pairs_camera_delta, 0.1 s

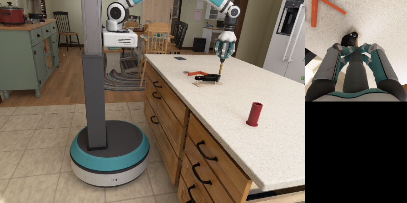R 443 -287 1272, -7 91 42, 18 42 -89, 23, tips 0 -20 146, 20 -6 145, 12 16 146, -11 16 145, -18 -6 145. Base. Camera 1184, 6 -91 -41

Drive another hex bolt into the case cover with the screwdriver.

position x=+0 y=-1 z=+0 rotation rx=+0.1 ry=+0.0 rz=-0.1 grip=-15 thumb thumb_x=+3 thumb_y=+28 thumb_z=-19 index index_x=-39 index_y=+16 index_z=-37 middle middle_x=-22 middle_y=-36 middle_z=-34 ring ring_x=+25 ring_y=-31 ring_z=-33 little little_x=+33 little_y=+9 little_z=-26 | base forward=+0 left=+0 turn_left=+0.0
